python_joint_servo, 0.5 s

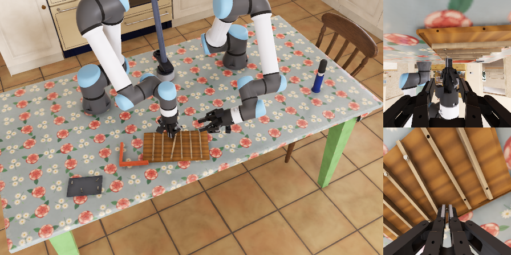R joints 17 13 126 138 90 -108, 453 -158 802, 0 0 -100, -82 -58 0, 5. L joints 10 32 105 104 26 54, 512 -17 853, -39 -84 -37, 90 -43 1, 48. Camera 1603 -565 2151, -62 28 -73, 42 91 -1
right.servo_j([0.300, 0.224, 2.193, 2.406, 1.568, -1.888])
right.gripper.move(0.005)
left.servo_j([0.179, 0.564, 1.826, 1.824, 0.462, 0.950])
left.gripper.move(0.048)

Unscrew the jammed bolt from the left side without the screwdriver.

right.servo_j([0.303, 0.235, 2.197, 2.431, 1.572, -1.933])
right.gripper.move(0.000)
left.servo_j([0.179, 0.565, 1.825, 1.821, 0.461, 0.948])
